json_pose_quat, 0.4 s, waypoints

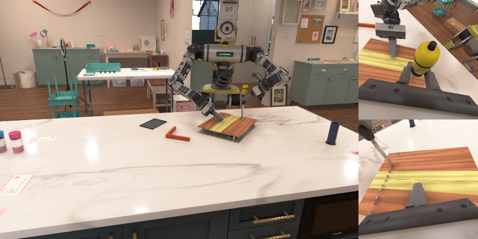R 545 -19 54, 16 80 -58, 98 -19 0, 0. L 484 106 167, -33 -70 -63, -90 43 -1, 31. Base. Camera 1980 -114 559, -94 -10 -34, -11 99 2
{"right": {"position": [0.545, -0.019, 0.054], "rotation": [0.290, -0.686, -0.566, -0.353], "gripper": 0.000}, "left": {"position": [0.484, 0.106, 0.167], "rotation": [0.360, 0.480, -0.766, 0.230], "gripper": 0.031}, "base": [0.000, 0.000, 0.000]}

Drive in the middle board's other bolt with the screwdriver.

{"right": {"position": [0.545, -0.020, 0.051], "rotation": [0.289, -0.688, -0.566, -0.351]}, "left": {"position": [0.483, 0.105, 0.171], "rotation": [0.361, 0.481, -0.766, 0.229], "gripper": 0.022}}
